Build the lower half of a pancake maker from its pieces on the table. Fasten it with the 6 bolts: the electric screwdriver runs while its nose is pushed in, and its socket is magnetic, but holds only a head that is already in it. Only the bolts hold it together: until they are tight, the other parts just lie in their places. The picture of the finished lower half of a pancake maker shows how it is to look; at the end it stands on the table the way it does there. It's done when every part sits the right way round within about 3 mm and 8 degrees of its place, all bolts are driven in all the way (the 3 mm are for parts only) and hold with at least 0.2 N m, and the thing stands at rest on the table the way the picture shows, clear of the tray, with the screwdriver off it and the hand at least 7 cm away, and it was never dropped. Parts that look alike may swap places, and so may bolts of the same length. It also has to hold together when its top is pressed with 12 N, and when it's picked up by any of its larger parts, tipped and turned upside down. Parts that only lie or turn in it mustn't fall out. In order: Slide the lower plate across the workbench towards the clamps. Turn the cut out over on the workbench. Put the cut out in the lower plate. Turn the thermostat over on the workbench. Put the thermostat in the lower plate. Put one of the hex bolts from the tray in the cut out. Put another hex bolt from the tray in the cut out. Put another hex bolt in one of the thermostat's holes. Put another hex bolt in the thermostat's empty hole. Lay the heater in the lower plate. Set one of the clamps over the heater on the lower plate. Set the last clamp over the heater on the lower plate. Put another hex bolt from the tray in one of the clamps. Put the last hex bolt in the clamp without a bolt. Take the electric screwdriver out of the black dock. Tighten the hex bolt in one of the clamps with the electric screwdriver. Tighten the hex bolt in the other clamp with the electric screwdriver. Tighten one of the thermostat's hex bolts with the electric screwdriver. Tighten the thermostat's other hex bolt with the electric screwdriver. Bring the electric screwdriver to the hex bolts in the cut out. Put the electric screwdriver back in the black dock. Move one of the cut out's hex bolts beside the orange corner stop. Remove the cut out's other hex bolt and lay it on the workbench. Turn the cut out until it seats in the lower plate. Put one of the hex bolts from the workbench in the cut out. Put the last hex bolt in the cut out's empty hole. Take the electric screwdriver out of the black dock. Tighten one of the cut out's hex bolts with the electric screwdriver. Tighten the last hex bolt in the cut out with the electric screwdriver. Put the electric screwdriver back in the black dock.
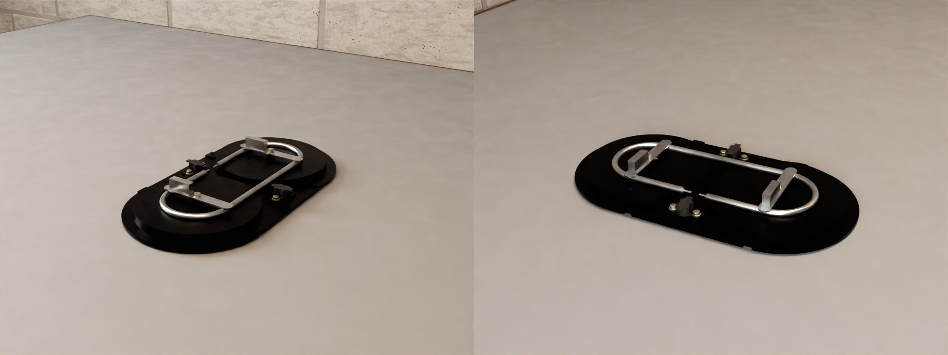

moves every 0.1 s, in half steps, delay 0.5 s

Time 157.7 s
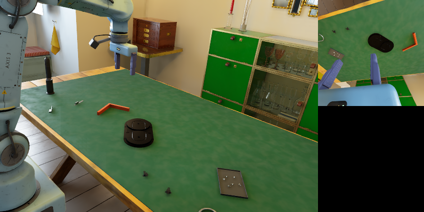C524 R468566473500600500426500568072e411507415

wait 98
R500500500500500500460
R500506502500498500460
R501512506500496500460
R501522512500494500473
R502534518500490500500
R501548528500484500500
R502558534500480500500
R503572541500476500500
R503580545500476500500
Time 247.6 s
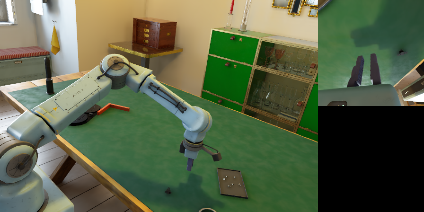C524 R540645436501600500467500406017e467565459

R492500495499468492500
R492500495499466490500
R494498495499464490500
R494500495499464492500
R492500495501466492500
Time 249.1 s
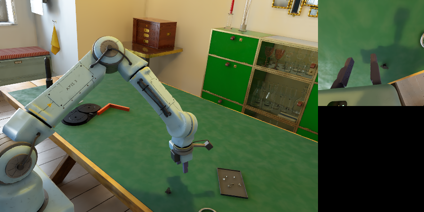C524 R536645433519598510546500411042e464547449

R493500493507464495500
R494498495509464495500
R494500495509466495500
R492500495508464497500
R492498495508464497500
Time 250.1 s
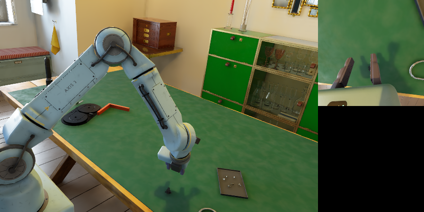C524 R532645430515592536592501460042e472537426

R494502497510466501500
R494500495510464501500
R494500495510464501500
R492500495508466501500
R492502497508464503500
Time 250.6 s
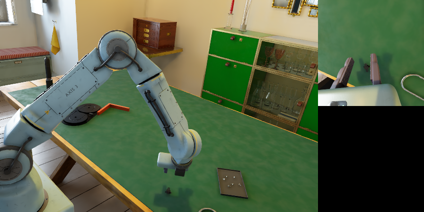C524 R530645429503589546600500493042e477537417

R494500495510464503500
R492500495510466503500
R492500495508466503500
R494500495508466505500
R494500495508464505500
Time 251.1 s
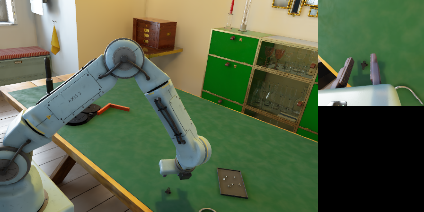C524 R528645428485584552596501527042e482541410

R492500495508464505500
R492502497507464507500
R494500495507464507500
R492500495505466507500
R492500495505466507500
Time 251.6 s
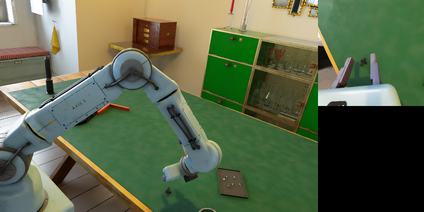C524 R527645426467580551584500554042e487545406

R492502497505464509500
R494500495505464509500
R494500495505464509500
R492500495503466508500
R492506497503466508500
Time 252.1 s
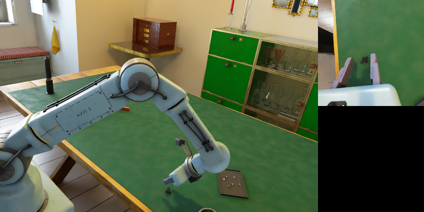C524 R525645425446574540561500580042e492551403

R492510497503466508500
R494524497501472508500
R496534500499480506500
R498532500500490502500
R500522500
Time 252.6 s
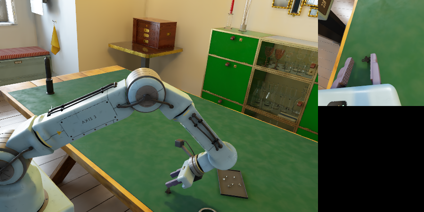C524 R523645424429567520527500596042e497559404

R500512498500500500500
hold
hold
hold
hold
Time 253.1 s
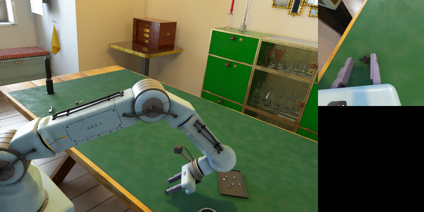C524 R522652423424564509511500599042e499566406

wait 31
R500500500500500500494
R500502500
R500504500500502500500
R500508500500504500500
R500510498500504500500
R500510498502504500500
R498508500502504500500
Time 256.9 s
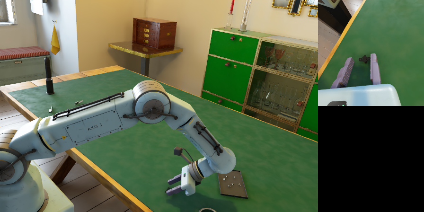C524 R522653423424564509512500599035e500567406

R498508500500504500500
R498506498
hold
R500500496
hold
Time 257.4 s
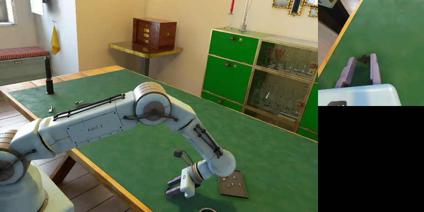C524 R522655423424564512515500599036e501568405

hold
hold
hold
hold
R500500500500500500464
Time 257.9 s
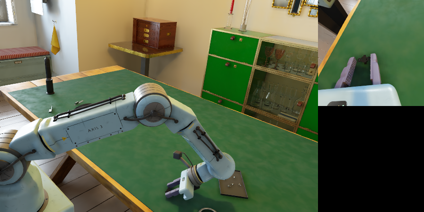C524 R522656422424564513516500599036e501568405

hold
hold
hold
hold
hold
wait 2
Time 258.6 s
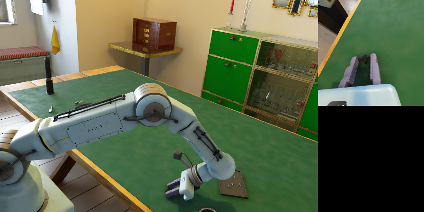C524 R522656422424564513516500599030e501568405

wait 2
R500498500
R500492500500500498500
R500488500499500494500
R500492500496502483500
R500496500495500473500
R500498500494500467500
R500500500494500465500
R500500500494500463500
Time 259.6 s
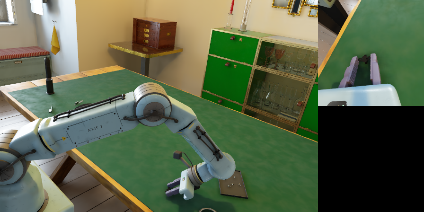C524 R522655422424564513516500599030e500568405

R500500500494500465500
R502500500494500465500
R502500500494500465500
R500500498492500465500
R500500498492500463500
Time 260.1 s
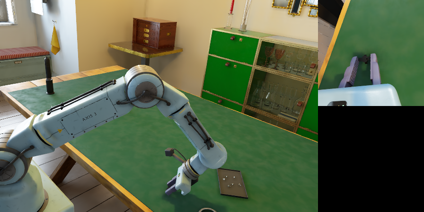C524 R522654422442581510517500599030e493555408

R500500500494500463500
R502500500494500465500
R502500500494500465500
R502500500494500465500
R500500500494500465500
